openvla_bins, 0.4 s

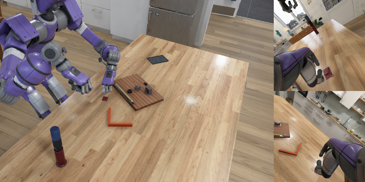R -247 9 1061, -7 79 61, 96 21 -16, 5, tips 18 32 106, 18 62 108, 7 43 74, -10 40 66. L -185 8 1438, -8 82 57, 14 -56 82, 6, tips 17 -32 107, 18 -62 107, 7 -43 74, -10 -40 66. Base. Camera 1717, 8 -78 -62

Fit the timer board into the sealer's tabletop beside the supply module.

128 128 128 128 128 128 15 128 128 128 128 128 128 128 128 128 128 128 128 127 134 133 128 128 128 15 128 128 128 128 128 128 128 128 128 128 128 128 128 128 128
